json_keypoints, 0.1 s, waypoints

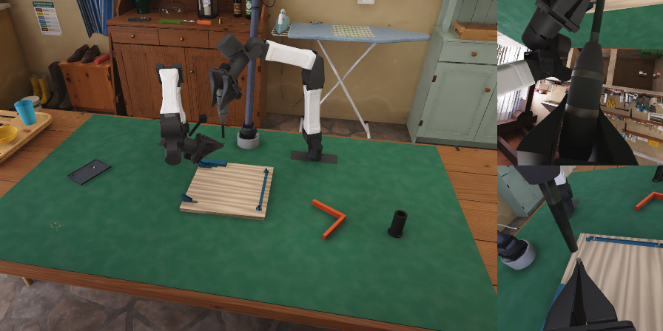R 277 -55 156, -36 80 -47, 91 41 0, 1. L 291 -54 327, 80 -37 -48, 42 91 0, 35. Camera 1441 267 916, -80 -15 -58, -18 98 0
{"right": {"points": [320.2, -151.1, 212.8, 266.8, -58.9, 156.5, 286.3, -50.1, 156.4]}, "left": {"points": [195.8, -9.6, 384.8, 302.8, -28.7, 327.1, 279.6, -78.6, 326.9]}}

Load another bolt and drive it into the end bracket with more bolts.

{"right": {"points": [317.9, -148.7, 213.6, 266.0, -56.0, 156.8, 284.3, -47.9, 156.8]}, "left": {"points": [196.0, -9.3, 384.1, 301.0, -32.7, 326.3, 282.0, -73.7, 326.1]}}
